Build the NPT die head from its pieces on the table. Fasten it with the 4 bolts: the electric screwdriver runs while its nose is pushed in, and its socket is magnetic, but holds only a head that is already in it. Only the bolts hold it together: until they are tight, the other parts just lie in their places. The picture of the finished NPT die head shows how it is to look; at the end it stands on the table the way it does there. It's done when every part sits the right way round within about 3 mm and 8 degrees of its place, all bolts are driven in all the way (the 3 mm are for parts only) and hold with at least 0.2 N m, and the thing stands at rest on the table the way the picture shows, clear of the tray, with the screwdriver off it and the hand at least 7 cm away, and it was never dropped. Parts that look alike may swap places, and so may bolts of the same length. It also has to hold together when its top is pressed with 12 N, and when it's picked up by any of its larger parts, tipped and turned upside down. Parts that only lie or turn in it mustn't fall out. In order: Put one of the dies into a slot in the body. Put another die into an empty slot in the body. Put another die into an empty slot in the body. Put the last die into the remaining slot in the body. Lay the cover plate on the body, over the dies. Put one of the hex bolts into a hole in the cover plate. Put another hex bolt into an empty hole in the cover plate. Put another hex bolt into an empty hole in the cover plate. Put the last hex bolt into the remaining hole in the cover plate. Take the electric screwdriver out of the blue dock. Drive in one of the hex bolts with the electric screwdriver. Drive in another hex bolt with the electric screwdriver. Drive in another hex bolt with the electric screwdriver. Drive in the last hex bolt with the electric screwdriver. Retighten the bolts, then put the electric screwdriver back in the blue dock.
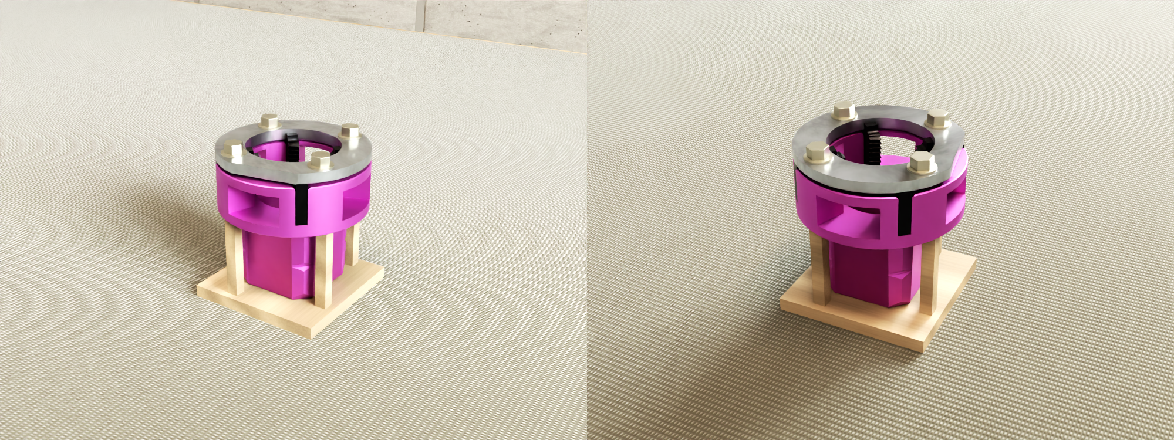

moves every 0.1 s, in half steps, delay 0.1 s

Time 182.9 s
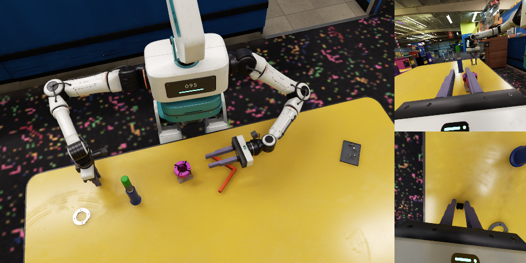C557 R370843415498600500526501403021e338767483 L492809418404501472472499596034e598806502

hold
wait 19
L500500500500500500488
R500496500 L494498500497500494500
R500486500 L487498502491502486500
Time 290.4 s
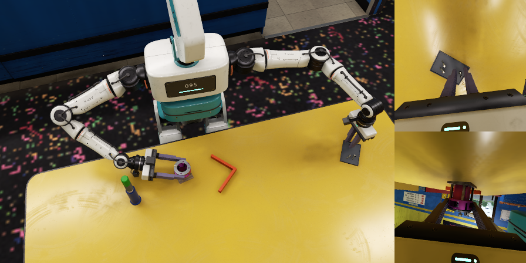C557 R470827420597522493506502600072e347774457 L653838450500600502469498595022e612764514

hold
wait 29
L500500500500500500495
L500502500
L500506500
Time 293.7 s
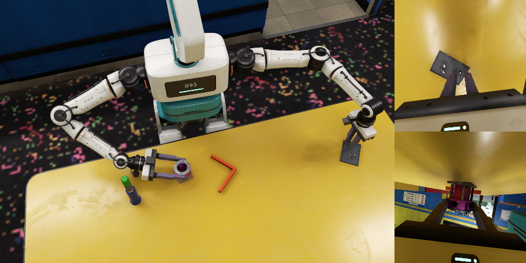C557 R470827420597522493506502600072e347774457 L653838450500600502469498595022e612764514

L500510500500500500505
L501514499
L501514501
L499512501
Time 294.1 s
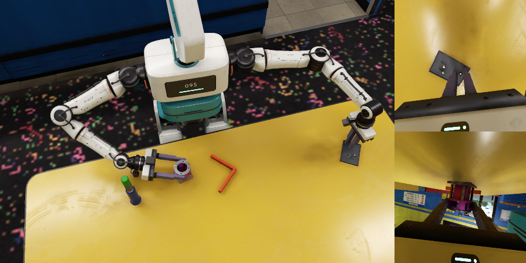C557 R470827420597522493506502600072e347774457 L653840450500600502469498595017e612764513

L500508500
hold
L500502500501498499500
hold
